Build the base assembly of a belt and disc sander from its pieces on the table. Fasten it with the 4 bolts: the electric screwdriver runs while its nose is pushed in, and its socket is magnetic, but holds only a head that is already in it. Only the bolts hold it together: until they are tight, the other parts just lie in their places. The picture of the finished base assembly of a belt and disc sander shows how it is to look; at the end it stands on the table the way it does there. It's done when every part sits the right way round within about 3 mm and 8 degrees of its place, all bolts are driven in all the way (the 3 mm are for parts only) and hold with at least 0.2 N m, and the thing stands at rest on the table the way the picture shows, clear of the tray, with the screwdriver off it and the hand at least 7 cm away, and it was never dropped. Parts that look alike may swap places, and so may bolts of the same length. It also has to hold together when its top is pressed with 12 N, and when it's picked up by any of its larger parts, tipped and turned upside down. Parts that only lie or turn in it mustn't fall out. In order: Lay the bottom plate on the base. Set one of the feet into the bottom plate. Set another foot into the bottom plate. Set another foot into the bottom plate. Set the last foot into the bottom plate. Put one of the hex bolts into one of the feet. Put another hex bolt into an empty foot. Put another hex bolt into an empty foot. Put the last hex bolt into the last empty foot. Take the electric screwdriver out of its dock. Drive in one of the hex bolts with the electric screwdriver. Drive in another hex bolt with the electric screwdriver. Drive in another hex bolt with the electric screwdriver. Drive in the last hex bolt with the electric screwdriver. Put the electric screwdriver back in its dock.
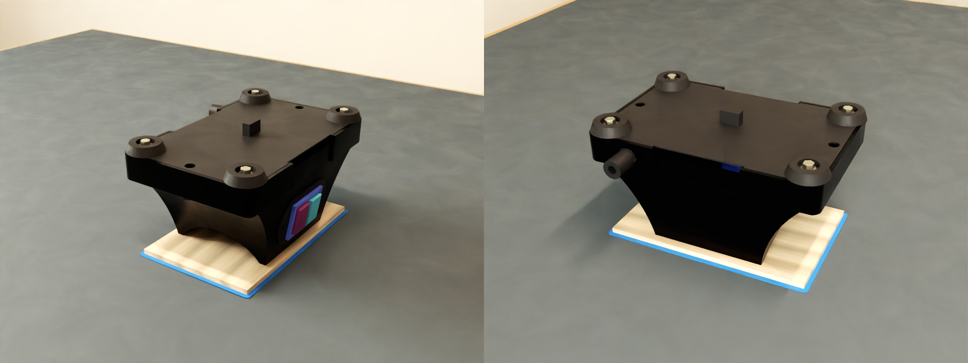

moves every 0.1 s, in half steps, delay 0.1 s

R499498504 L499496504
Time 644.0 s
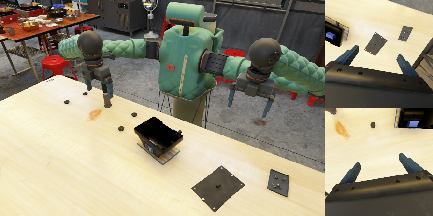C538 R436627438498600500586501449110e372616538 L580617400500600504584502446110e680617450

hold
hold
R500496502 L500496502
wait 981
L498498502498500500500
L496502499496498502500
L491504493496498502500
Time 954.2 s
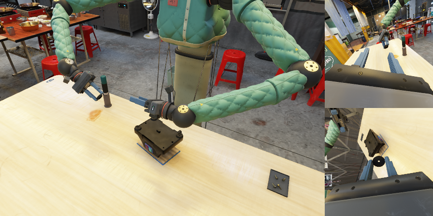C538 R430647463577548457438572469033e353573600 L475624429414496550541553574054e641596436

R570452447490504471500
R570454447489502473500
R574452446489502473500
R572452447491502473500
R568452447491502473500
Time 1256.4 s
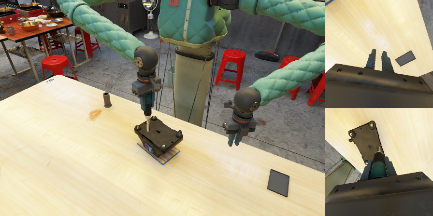C538 R489635424500600502423501436032e397543507 L577659399497600504599503511018e682557451

R554494449
R543496458
R531496472
R518496486
R507496495
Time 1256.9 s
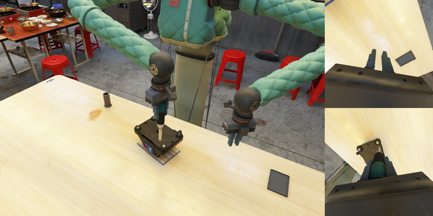C538 R501635412500600502423501437032e411545496 L576659399497600503599503511018e682557451

R502496502
hold
hold
hold
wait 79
R500496502500498498500
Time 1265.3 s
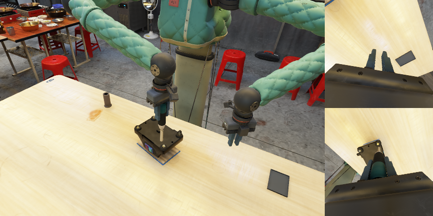C538 R502635411500600502423501436032e413545495 L576659399497600503599503511018e682557451

R500500500
R500502500500500498500
R500502500498500496500
R500502498498500496500
R500502498498500496500
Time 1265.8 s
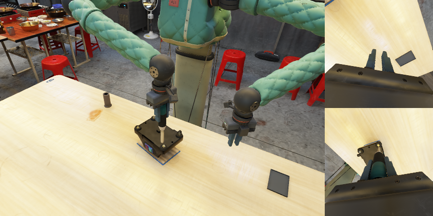C538 R502637410503600501423503436032e412547495 L576659399497600503599503511018e682557451

R502502498500500496500
R500504498500500496500
R500504500
R500502502498500498500
R500500502
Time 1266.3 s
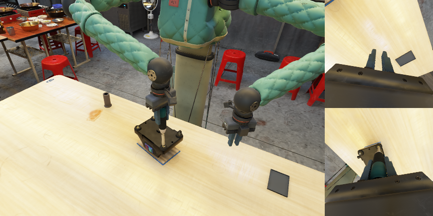C538 R502639409506600500424504436032e412549496 L576659399497600503599503511018e682557451

R498500502
R498500502
R500498502
R504498501
R506498501
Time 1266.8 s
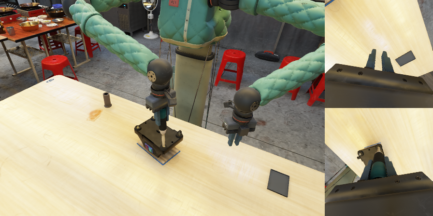C538 R503640409506600500424504436032e412550496 L576659399497600503599503511018e682557451

R506498501
R506498501500500502500
R508498501500500504500
R508500501503500506500
R508500501503500506500
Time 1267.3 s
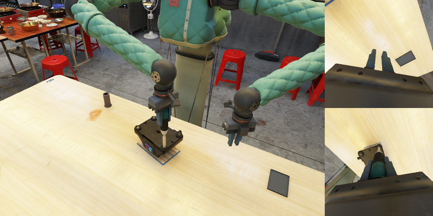C538 R504640408502600501423502436032e415549494 L576659399497600503599503511018e682557451

R508500501503500506500
R510500501503500506500
R510500501501500506500
R508500501503500506500
R508500499503500506500
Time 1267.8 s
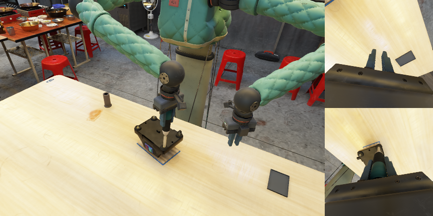C538 R507640408495600503423498436032e421547490 L576659399497600503599503511018e682557451

R508502501503500506500
R508502501501500506500
R508502501501500506500
R506502501502500504500
R504504501502500502500
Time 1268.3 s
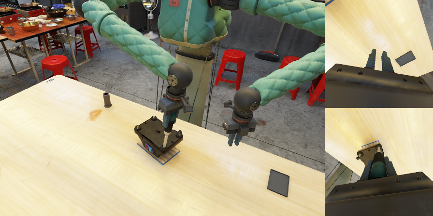C538 R509640407488599506424494436032e427546487 L577659399497600503599503511018e682557451

R502504502
hold
R497500504498500496500
R493498507497500494500
R491498507497500492500
